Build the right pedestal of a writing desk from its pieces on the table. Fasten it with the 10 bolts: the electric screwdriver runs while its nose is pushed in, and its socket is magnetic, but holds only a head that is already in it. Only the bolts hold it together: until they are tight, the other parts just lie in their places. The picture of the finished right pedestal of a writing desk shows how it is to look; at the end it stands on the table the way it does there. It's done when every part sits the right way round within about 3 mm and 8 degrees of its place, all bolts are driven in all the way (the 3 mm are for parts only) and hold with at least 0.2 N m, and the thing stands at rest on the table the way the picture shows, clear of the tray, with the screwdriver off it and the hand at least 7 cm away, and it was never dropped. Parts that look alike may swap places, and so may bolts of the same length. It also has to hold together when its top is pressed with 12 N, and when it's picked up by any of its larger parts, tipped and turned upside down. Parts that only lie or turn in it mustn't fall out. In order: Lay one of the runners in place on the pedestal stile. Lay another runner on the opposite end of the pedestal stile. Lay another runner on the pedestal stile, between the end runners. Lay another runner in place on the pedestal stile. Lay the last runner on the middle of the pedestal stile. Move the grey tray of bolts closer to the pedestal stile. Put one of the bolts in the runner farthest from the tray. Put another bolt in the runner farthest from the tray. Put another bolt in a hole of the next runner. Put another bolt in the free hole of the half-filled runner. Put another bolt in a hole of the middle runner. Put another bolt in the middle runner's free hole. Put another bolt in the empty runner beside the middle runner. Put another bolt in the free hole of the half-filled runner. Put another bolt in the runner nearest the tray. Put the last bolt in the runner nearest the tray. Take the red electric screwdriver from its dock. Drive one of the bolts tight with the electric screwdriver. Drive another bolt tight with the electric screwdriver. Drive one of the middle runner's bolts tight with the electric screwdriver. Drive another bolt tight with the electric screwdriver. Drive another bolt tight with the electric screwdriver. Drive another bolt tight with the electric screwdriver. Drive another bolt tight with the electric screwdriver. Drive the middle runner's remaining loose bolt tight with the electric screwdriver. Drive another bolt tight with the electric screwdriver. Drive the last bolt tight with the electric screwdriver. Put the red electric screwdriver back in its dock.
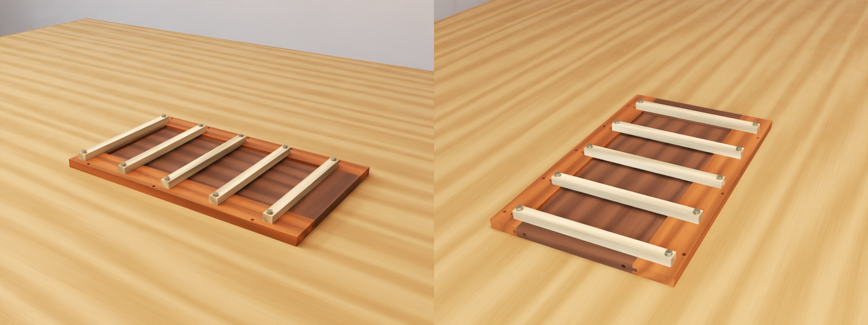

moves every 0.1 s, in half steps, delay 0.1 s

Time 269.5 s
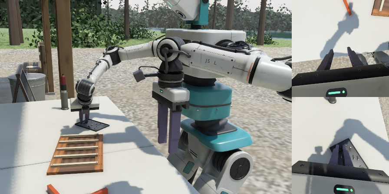C517 R423630572481580558595500532013e457549600 L516591421500600500463500593056e584537392

hold
R500506500499500498487
hold
hold
hold
R503506503500500500500
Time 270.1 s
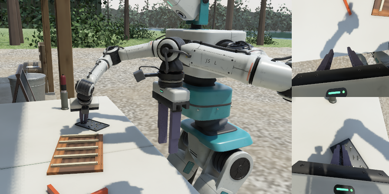C517 R423630571481580557595499532006e457549599 L517591421500600500463500593056e584537392

hold
hold
hold
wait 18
R503504503
R504500501
